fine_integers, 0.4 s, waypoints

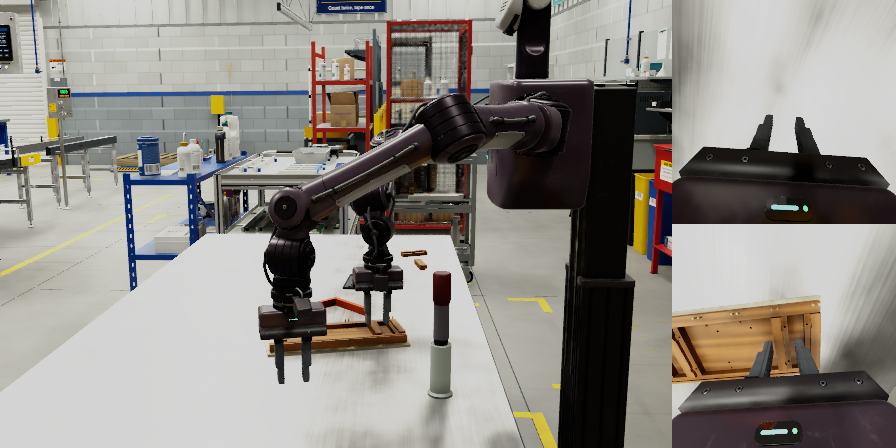R 391 31 808, 1 1 -100, -97 -24 -1, 31. L 520 484 855, 0 0 -100, 97 26 0, 31. Base. Camera 344 1623 1336, 9 -98 -19, -100 -9 -1
39122,3129,80784,-24643,19267,-70,3116,52033,48358,85518,-19086,-24938,10,3114,0,0,0

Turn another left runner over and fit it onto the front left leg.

37429,-7343,82779,-21404,21427,-1007,3116,52031,48289,85562,-19078,-24930,-8,3114,1,-7,1
